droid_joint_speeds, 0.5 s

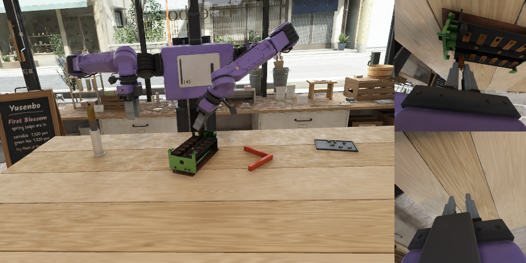R joints 124 81 66 130 -41 -116 27, 380 -299 182, 0 1 -100, 87 -50 -1, 26. L joints 113 19 60 100 -21 -60 -56, 404 -55 123, -30 -42 -86, 82 -58 0, 14. Torso joints 675. Base. Camera 1412 -186 475, -93 12 -35, 14 99 -6

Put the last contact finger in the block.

[0.00, 0.00, 0.00, 0.00, 0.00, 0.00, 0.00, 0.72, -0.02, -0.02, -0.01, -0.01, -0.02, 0.03, -0.02, 0.88, 0.000, 0.000, 0.000, 0.000]
